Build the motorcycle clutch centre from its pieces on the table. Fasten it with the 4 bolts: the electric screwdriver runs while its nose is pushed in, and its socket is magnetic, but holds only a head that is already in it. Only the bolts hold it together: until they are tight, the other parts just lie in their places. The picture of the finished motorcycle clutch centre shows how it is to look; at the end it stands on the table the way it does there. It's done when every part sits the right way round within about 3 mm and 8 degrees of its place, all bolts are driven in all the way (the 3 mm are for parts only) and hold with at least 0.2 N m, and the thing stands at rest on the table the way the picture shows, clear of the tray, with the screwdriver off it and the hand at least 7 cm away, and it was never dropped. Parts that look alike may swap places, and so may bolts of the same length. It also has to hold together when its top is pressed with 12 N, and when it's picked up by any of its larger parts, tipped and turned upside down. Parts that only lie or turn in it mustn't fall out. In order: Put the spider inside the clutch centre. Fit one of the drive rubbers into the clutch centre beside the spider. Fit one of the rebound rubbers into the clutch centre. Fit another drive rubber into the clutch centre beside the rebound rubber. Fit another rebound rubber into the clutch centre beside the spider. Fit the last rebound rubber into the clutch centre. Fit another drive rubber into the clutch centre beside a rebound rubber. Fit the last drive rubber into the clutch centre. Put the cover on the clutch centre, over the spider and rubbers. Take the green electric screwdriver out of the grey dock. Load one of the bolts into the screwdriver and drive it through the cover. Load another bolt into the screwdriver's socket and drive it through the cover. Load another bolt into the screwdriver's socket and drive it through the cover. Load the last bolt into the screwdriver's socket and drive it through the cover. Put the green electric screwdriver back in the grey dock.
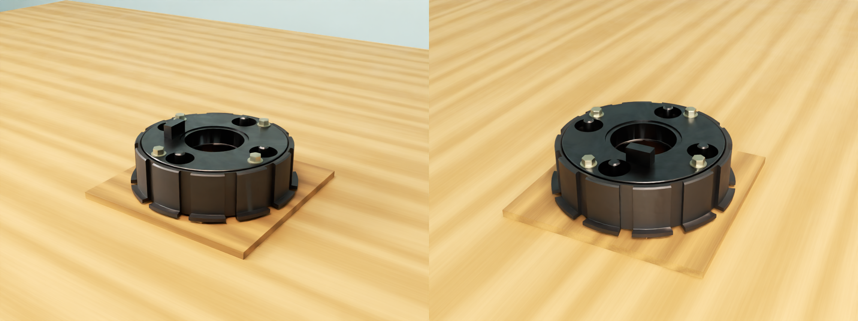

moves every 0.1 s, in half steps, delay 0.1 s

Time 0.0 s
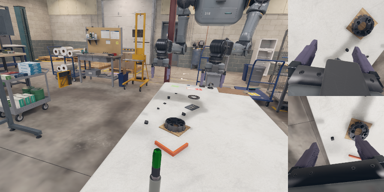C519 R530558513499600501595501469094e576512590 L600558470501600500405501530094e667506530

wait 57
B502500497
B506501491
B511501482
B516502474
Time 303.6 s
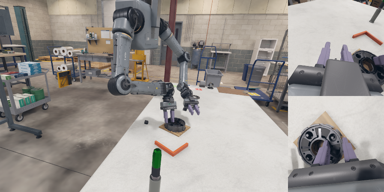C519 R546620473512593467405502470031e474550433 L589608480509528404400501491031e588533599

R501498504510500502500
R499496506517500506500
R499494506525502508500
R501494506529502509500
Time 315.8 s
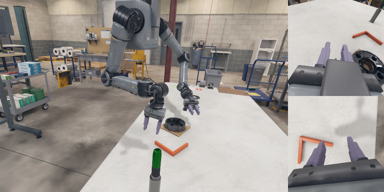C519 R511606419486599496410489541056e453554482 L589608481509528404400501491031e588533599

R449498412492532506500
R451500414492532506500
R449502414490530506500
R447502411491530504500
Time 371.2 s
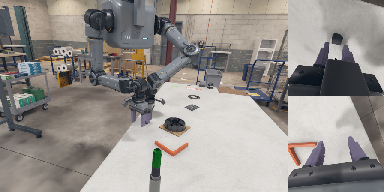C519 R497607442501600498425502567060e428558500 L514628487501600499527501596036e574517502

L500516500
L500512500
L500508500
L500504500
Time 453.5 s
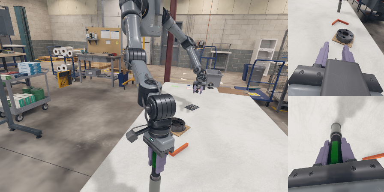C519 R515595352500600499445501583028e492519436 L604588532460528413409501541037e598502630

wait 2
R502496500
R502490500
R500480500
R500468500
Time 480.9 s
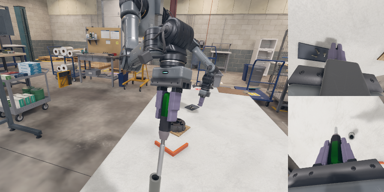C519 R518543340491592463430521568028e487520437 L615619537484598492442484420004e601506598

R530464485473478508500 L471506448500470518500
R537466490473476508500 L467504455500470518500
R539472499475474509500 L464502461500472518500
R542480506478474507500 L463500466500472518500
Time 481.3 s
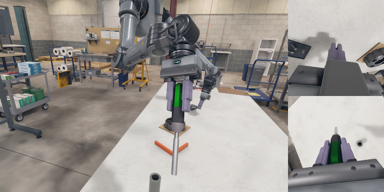C519 R526535338494581442416528547028e478520436 L608619525471595486467477409004e596510585

R547488511478472505500e469506509 L460500470502470519500
R549496520480470506500 L457502471504472519500
R551502529483470504500 L459500472504472519500
R550504532485470505500 L455500473504472519500
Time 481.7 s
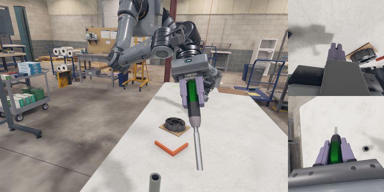C519 R537534342505571430407530524028e471521438 L599619518461590481491475403004e592512581

R552508541485468505500 L452502478505472522500
R552516551487468503500 L446502485505474522500
R551522555489468504500 L440502494507474522500
R549524561491466502500 L433502505507474522500e484522531
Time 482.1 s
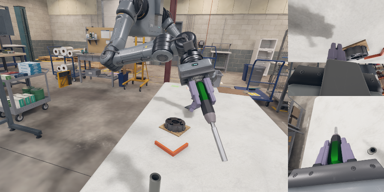C519 R548538352520565426404527498028e463519439 L587620515452584476515481403004e588516580

R547526569493466503500e466498513 L429502512507474522500
R542532576496468501500 L424500519509476523500
R535536578496468501500 L421500522509476523500
R530538581498468501500e463496516 L427500520508480520500
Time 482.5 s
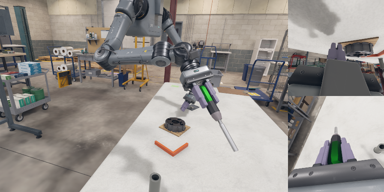C519 R556544366535562430407526476028e457519441 L573620518444578472533490406004e585521588

R526540588500468500500 L438500520506484518500
R523542594502468499500 L455500516505488514500
R513542593504470501500e464498520 L471500511504492509500
R505540590504472499500 L485500505503496505500
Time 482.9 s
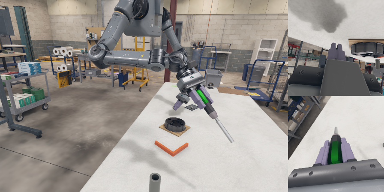C519 R562553386551563441415526454028e449518444 L560620522439572469545499411004e579526597

R501540591506472499500 L495500503
R496538594506474499500
R491534597509476498500e465494527
R489532596509476498500
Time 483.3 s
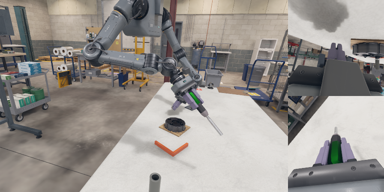C519 R561562406562565456426529439028e442516448 L559620522438572469546501411004e578527599

R488532594511476498500
R484532593511478498500
R479530598511478498500
R472530600513478497500e465488527
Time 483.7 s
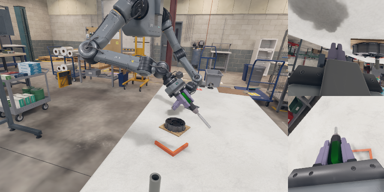C519 R558570430570567474440535429028e433514454 L559620522438572469546500411004e578527599

R466526599515480497500
R464526598515482499500
R463524596515482499500
R461524594517482498500
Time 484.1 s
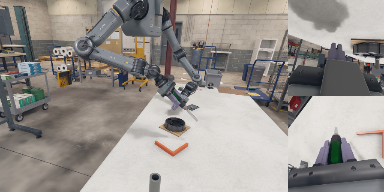C519 R550576452573568492451544425028e425510460 L559620522438572469546501411004e578527599

R459520593517482498500
R457514593517484498500
R453508594519486498500
R449502593519486498500
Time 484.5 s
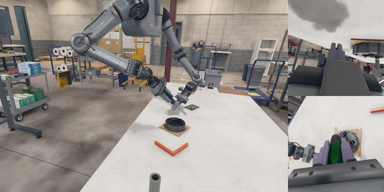C519 R542579470574567508460553426028e421506462 L559620522438572469546500411004e578527599

R448496590519486496500e471470518
R450494591521486499500
R450498589521488499500
R459500577517490498500
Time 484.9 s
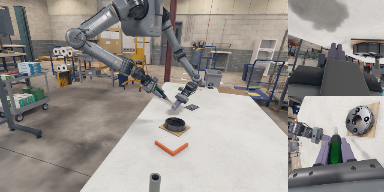C519 R530579492573563528468566432028e414499466 L559620522438572469546500411004e578527599

R468504564515492499500
R481510547510494500500
R493518531506496499500
R504520519
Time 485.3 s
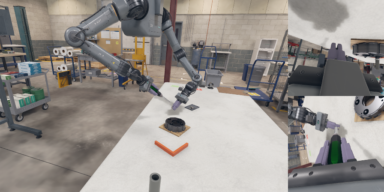C519 R525581503571560536472571436028e413499468 L559620522438572469546500411004e578527599

R510520511502498500500
R511518507
R509516504
R505512503
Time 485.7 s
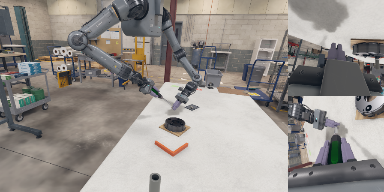C519 R527585505571560537472572436028e415502469 L559620522438572469546500411004e578527599

R501508502
R502504500
hold
hold
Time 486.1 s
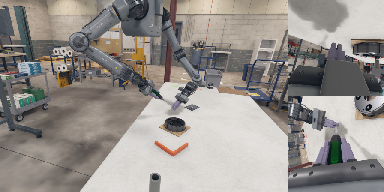C519 R528587505571560537472572436028e416504470 L559620522438572469546500411004e578527599

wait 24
R501500502
R503504503
R507510506
R509514506
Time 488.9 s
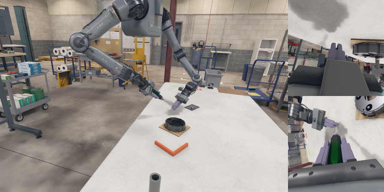C519 R528588506571560537472572436028e416505471 L559620522438572469546500411004e578527599

R509514506
R509514506500502498500
R509512504
R507506504
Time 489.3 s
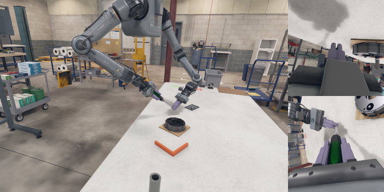C519 R530591507571560536472572436028e418508473 L559620522438572469546500411004e578527599

R504504501
R504504501
R505500503
R507496504
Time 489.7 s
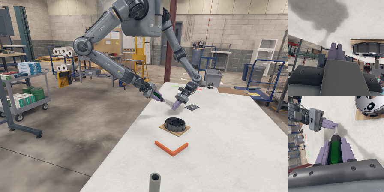C519 R531593508571560536472572436028e420510474 L559620522438572469546500411004e578527599

R507494504
R508494502
R507494504500500498500
R511492505500500500500e504504511
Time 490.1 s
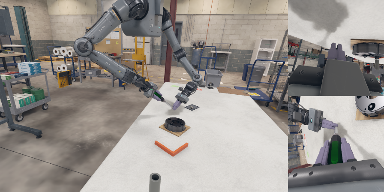C519 R532592508570562536471571436028e420510474 L560620523438572469546500411004e578527599

R513490507499500504500
R515488508497500505500
R517488508494500507500
R517488508496500507500
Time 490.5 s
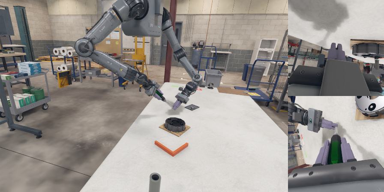C519 R534591509567566534467567434028e421511476 L560620523438572469546501411004e578527599

R517488508498502508500
R515488506502506509500
R511490505508512508500
R507494504517520508500
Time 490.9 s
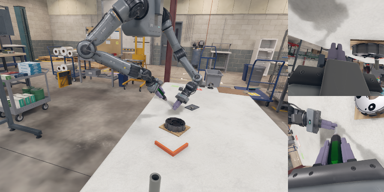C519 R536588510560574531458562434028e423514478 L560620523438572469546501411004e578527599

R505498503520526509500
R505498503522528509500 L495498497
R505498503522528509500
R505496503522528509500
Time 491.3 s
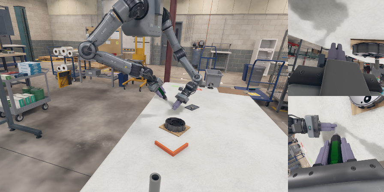C519 R537588511558576529440564452028e423515482 L559620523438572469546501411004e578527599

R505494503522530509500e499502531
R505494503520530509500
R505496503520528509500
R504496501522528509500
